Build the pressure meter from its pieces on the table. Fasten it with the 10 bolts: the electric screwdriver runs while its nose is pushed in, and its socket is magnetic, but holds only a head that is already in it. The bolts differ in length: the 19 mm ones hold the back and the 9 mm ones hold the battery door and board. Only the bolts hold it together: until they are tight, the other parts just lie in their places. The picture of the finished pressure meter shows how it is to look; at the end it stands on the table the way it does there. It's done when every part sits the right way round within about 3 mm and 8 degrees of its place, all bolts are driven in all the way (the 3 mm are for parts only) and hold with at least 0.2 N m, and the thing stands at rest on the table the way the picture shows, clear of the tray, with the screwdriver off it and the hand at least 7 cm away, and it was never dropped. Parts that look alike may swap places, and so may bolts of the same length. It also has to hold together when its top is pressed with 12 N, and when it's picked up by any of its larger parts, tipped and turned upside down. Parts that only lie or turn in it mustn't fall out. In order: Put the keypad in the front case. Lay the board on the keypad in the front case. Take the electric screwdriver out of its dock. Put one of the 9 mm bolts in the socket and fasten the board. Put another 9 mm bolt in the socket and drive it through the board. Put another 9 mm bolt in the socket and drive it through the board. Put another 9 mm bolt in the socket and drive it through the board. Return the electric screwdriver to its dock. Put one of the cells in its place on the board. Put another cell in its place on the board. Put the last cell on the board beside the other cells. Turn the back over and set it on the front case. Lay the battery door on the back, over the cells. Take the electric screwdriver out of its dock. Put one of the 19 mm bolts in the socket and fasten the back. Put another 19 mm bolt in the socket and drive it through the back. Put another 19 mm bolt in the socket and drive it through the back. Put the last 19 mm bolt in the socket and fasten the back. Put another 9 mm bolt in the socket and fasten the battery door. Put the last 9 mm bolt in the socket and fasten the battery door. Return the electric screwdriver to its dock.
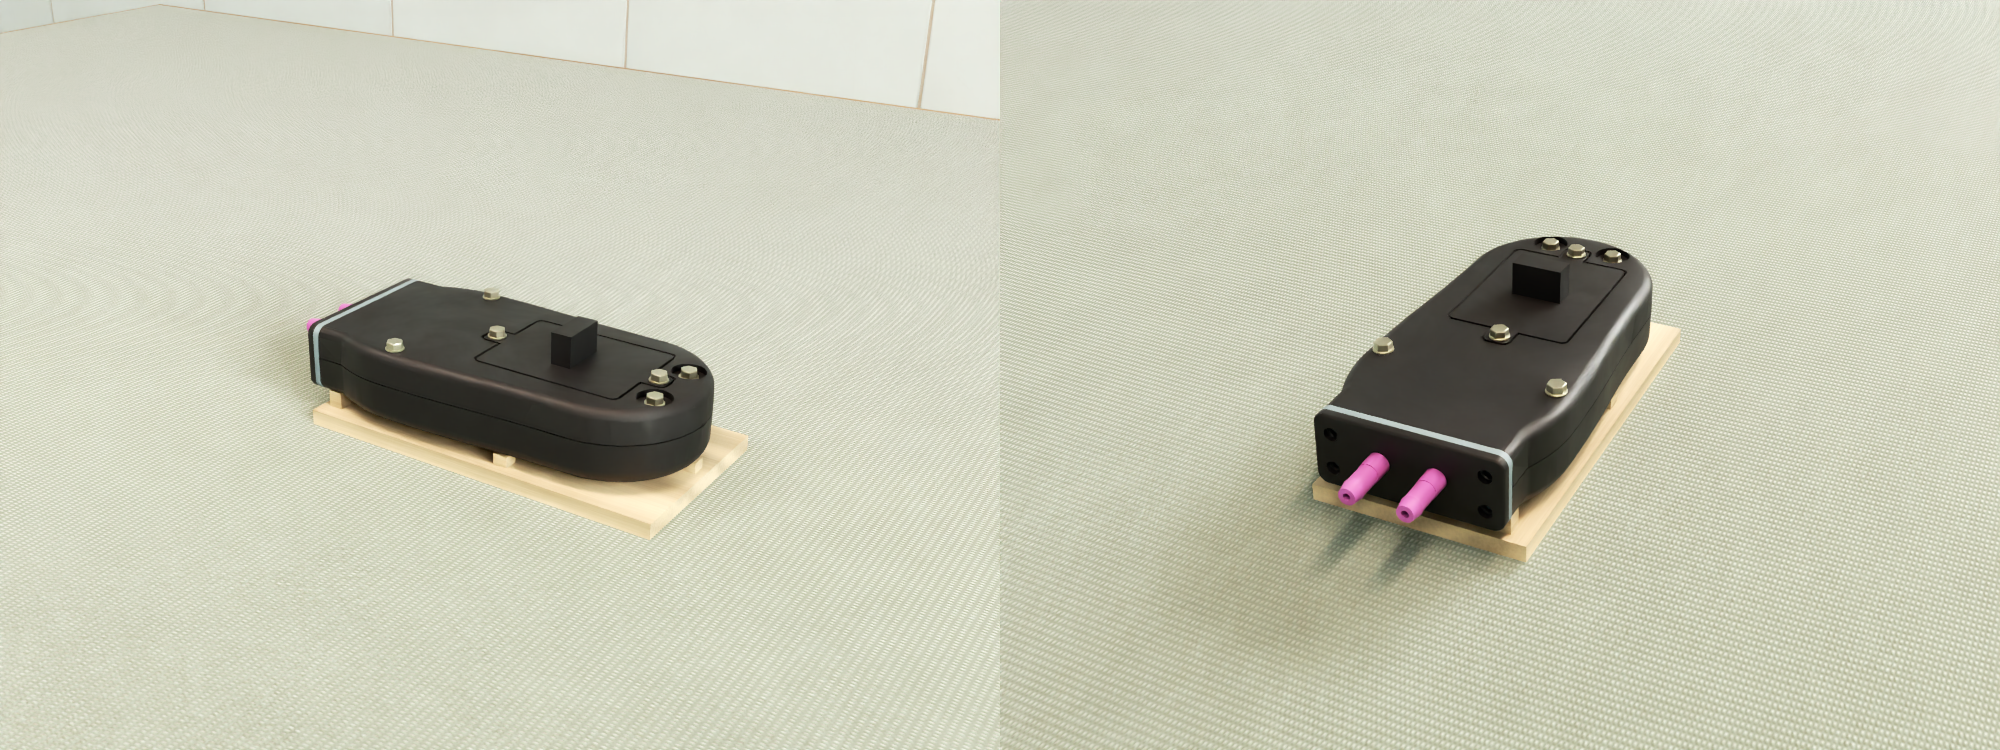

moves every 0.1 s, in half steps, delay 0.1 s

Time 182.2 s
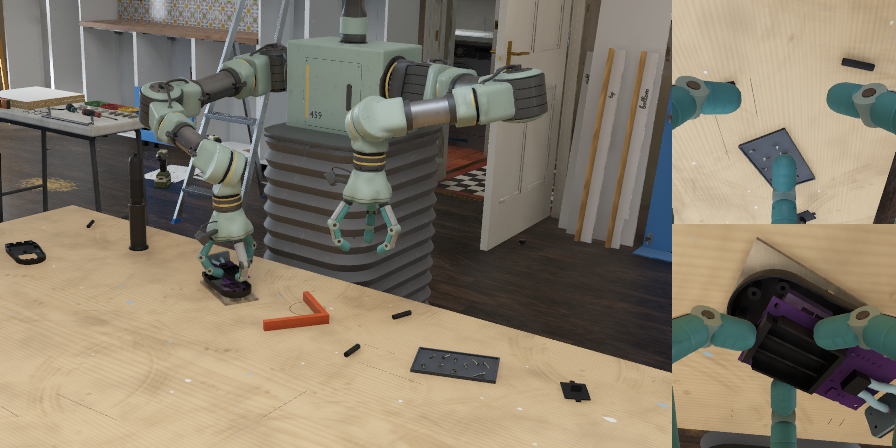C517 R450664684507600504452500588041t500472633i525514633m475514633e405584735 L516633645499600499519501598060t500538640i533481639m467481640e585560654

R497504507
R499504506498502500500
R499506504
hold
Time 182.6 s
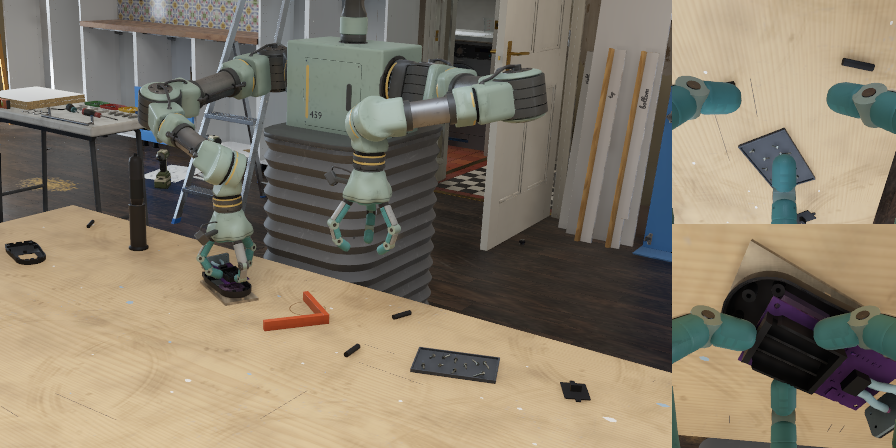C517 R450665684507600502453501588041t500472633i525514633m475514633e404585736 L516633645499600499519501598060t500538640i533481639m467481640e585560654

R498502500
hold
R496498501
hold
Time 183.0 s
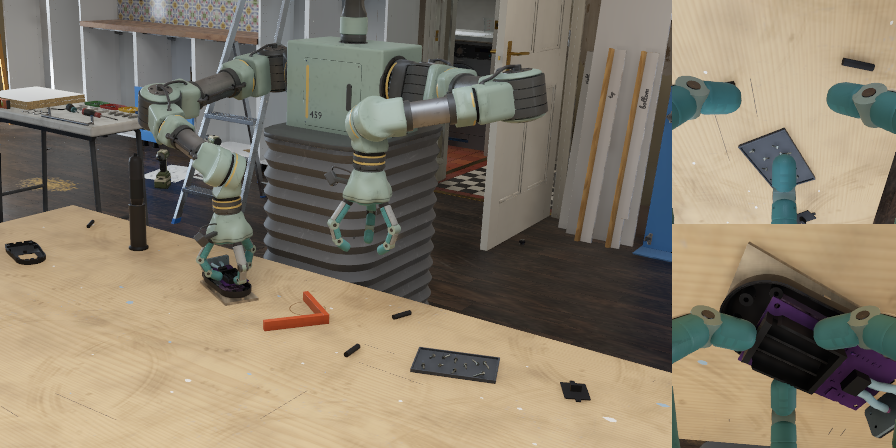C517 R449666684507600502453502588041t500472633i525514633m475514633e404585736 L516633645499600499519501598060t500538640i533481639m467481640e585560654

R496498501
R496498501498500502500
R498498502497500505500
R501498504495500507500m512499495
